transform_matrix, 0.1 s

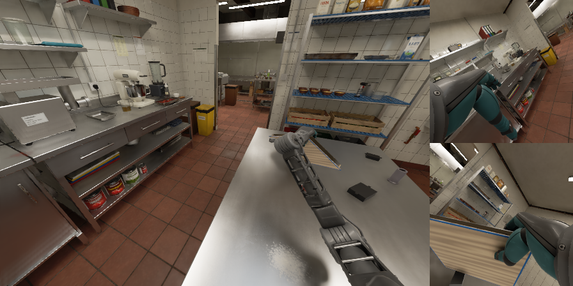R 338 -823 1032, -16 -69 -70, -7 -70 71, 19, tips 13 26 124, 21 59 125, 4 60 126, -14 60 123. L 569 241 1107, 47 -17 -87, -80 32 -50, 96, tips 15 12 123, 22 -106 124, 4 -106 125, -12 -107 122. Base. Head -46 30. Camera 223 -64 1384, 60 -62 -51, -71 -70 0
right matrix: 0.985 -0.073 -0.159 0.338 -0.164 -0.701 -0.694 -0.823 -0.061 0.710 -0.702 1.032; gripper: 0.019; thumb: 0.013 0.026 0.124; index: 0.021 0.059 0.125; middle: 0.004 0.060 0.126; ring: -0.014 0.060 0.123
left matrix: -0.364 -0.804 0.470 0.569 -0.931 0.320 -0.173 0.241 -0.012 -0.501 -0.865 1.107; gripper: 0.096; thumb: 0.015 0.012 0.123; index: 0.022 -0.106 0.124; middle: 0.004 -0.106 0.125; ring: -0.012 -0.107 0.122
base: 0.000 0.000 0.000
head: -0.795 0.529

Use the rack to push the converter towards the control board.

right matrix: 0.984 -0.063 -0.168 0.334 -0.168 -0.656 -0.736 -0.824 -0.063 0.752 -0.656 1.039; gripper: 0.004; thumb: 0.021 0.068 0.104; index: 0.019 0.030 0.110; middle: 0.005 0.048 0.120; ring: -0.013 0.052 0.120
left matrix: -0.363 -0.804 0.471 0.569 -0.932 0.319 -0.174 0.240 -0.011 -0.502 -0.865 1.107; index: 0.022 -0.105 0.124
